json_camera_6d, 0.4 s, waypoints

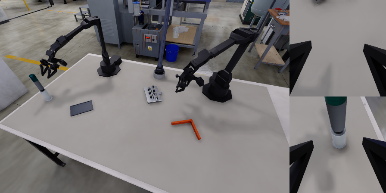R -687 -145 966, -34 94 8, -86 -35 37, 62. L 224 -56 932, -28 60 75, 34 -67 67, 66. Camera 738, -2 -71 -71
{"right": {"position": [-0.687, -0.145, 0.966], "rotation": [-0.378, -0.062, -0.924, -0.860, -0.347, 0.375], "gripper": 0.062}, "left": {"position": [0.224, -0.056, 0.932], "rotation": [-0.899, -0.437, 0.016, 0.336, -0.666, 0.666], "gripper": 0.066}}

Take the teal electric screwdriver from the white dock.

{"right": {"position": [-0.698, -0.127, 0.959], "rotation": [-0.377, -0.062, -0.924, -0.859, -0.350, 0.374], "gripper": 0.062}, "left": {"position": [0.224, -0.056, 0.932], "rotation": [-0.900, -0.436, 0.016, 0.335, -0.667, 0.666], "gripper": 0.066}}
